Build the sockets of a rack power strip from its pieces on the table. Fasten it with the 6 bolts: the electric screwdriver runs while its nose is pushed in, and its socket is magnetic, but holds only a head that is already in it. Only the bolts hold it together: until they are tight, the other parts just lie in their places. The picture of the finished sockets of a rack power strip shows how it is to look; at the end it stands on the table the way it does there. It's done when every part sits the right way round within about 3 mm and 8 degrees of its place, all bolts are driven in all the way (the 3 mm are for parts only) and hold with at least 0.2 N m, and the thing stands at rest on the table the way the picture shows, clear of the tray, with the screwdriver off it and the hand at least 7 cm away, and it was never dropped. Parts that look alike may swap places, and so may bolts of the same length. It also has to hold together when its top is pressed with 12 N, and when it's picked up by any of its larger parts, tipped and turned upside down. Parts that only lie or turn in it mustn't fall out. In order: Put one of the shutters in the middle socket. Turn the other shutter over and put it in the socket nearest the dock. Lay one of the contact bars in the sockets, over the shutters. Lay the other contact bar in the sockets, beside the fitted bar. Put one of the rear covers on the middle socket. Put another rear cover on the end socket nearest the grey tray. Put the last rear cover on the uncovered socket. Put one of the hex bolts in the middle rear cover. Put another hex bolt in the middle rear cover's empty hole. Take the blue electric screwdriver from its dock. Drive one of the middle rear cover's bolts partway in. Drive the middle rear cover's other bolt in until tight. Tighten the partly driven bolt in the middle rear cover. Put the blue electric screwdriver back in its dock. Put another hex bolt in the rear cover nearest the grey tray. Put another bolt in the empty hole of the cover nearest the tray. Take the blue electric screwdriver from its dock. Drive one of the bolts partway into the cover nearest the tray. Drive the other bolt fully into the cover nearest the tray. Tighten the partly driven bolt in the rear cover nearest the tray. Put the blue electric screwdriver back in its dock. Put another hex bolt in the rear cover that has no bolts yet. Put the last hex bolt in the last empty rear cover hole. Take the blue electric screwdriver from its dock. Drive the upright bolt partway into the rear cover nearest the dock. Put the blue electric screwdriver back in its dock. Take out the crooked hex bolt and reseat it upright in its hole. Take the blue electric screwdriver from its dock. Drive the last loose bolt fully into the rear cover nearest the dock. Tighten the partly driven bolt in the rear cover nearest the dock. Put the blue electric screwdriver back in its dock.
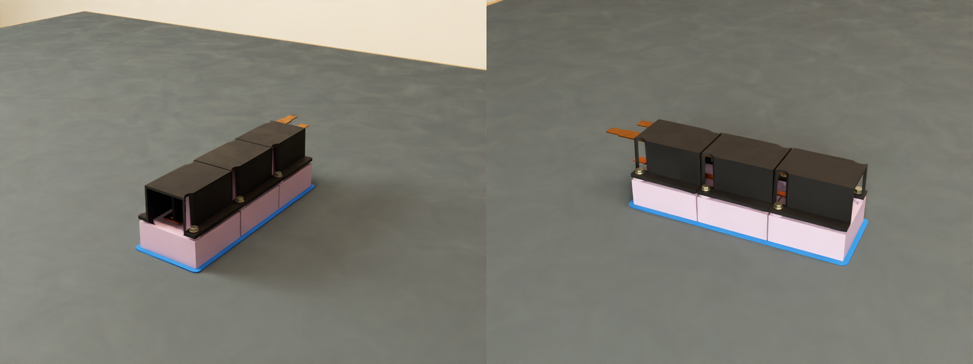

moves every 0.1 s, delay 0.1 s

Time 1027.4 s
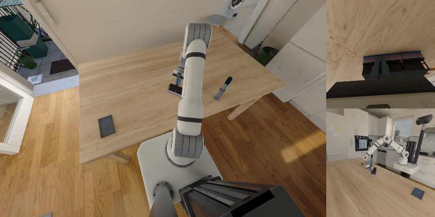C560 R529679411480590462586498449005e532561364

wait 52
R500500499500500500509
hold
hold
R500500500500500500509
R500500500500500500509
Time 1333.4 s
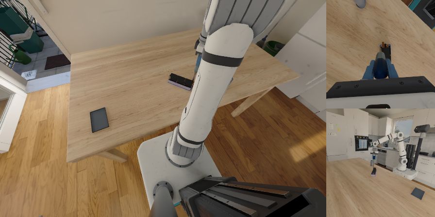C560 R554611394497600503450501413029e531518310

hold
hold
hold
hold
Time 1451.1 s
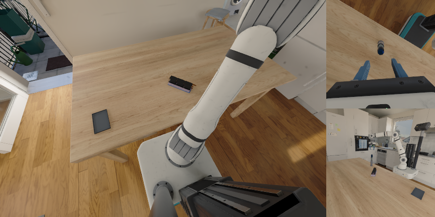C560 R610589386498600501440499420058e550523314

R500465500e500462500
R500464500e501456501
R500463500e501450501
R500462500e502444502
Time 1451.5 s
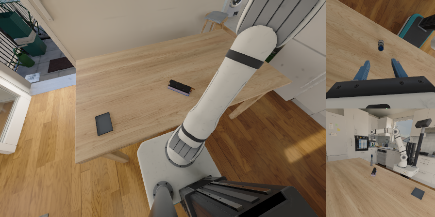C560 R609585386498600501440500420058e550523313

R501462501e503439503
R501464501e503435504
R501466501e503431504
R500469500e504428504
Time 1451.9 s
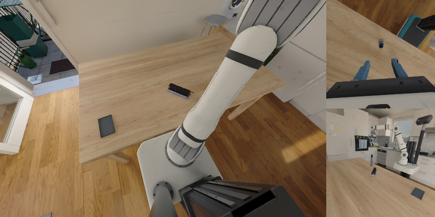C560 R609579385499600502440501420058e550523313

R501472501e504428505
R501476502e504429505
R501481501e504432505
R501485501e504437505
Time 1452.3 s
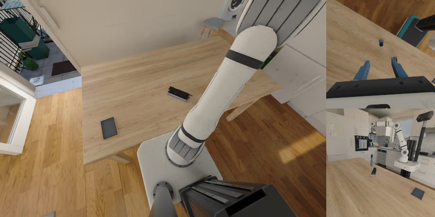C560 R609577385499600502440501420058e549523313

R501490501e504444505
R501496501e504454505
Re503463504
Re503473503
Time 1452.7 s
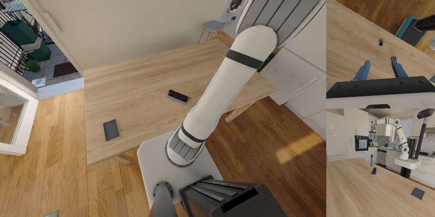C560 R609582385498600501440500420058e550523313

Re502482502
hold
hold
hold
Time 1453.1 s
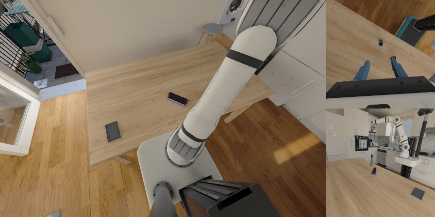C560 R610590386498600501440499420058e551523314

hold
hold
hold
R498502500501499500460
R495506499502498501460
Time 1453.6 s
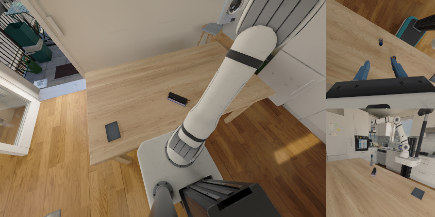C560 R610590386498600501440499420058e550523314

R489514499503495501460
R483523500505491502468
R477532501507489502500
R473537500508488502500
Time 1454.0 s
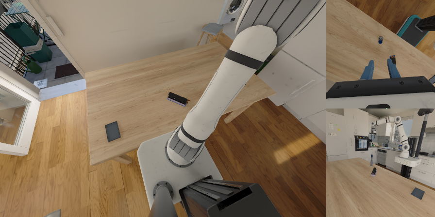C560 R605596386496600505446502416031e548522312

R471540499508488501500
R471540499508488501500
R471540500508488500500
R472540500507489499500
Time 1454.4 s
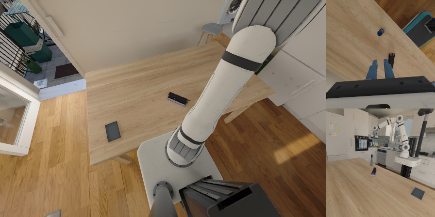C560 R594613386492598515462511408017e544520308

R472540500507489498500
R472541500506490497500
R473540499505489496500
R473540499504488496500
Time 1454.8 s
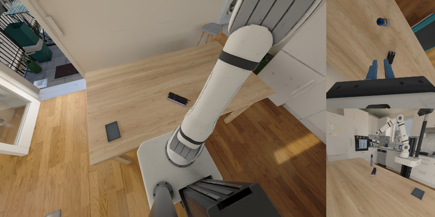C560 R582630386492597524478521405017e542519309

R473539498503487494500
R473539498503485492500
R472539498502483491500
R473540497501481490500
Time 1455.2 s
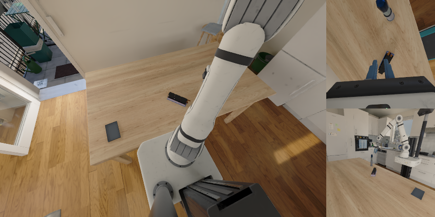C560 R570647386495596527499527404017e541521315

R473539498500480489500
R473539499500479488500
R473539499499478487500
R473539499499477487500
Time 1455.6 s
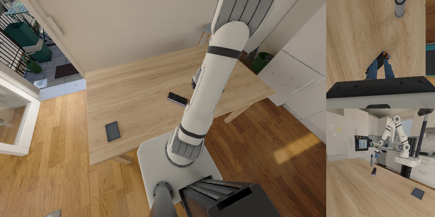C560 R558664385503596527531525408017e539527327

R472539499500476488500
R472539499500476488500
R472539498500477488500
R473538500500478487500
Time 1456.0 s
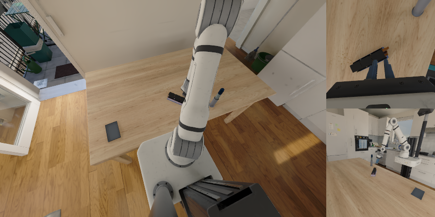C560 R546681385511595529564515425017e534537343

R476535501500481489500
R481532501500485491500
R489526501501490493500
R495519502501495496500
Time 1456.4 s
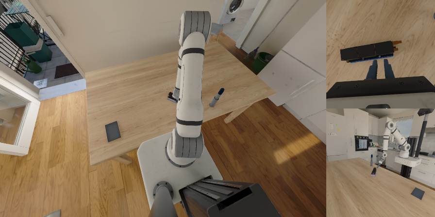C560 R536696385518593533584503446017e525551357

R499513502500498499500
R500508502
hold
R500501500
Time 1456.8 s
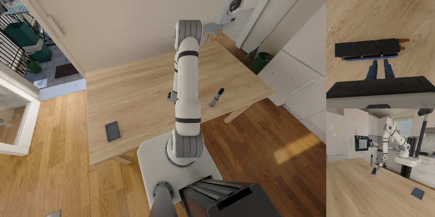C560 R534702386520592534587500450017e522558362

hold
hold
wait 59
R501500501
R502502501
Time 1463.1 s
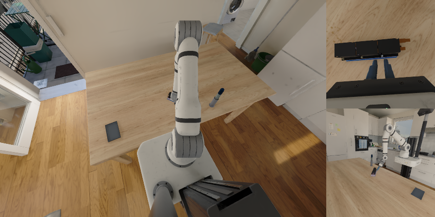C560 R535703386520592534587500450017e523558362

R502503502501500500500
R502504502
R502504503
R502504503501501499500
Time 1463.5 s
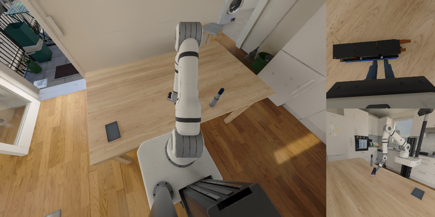C560 R535704387520592535587500450017e523559363

R501503502
R500502501500500500500
R500500500
hold
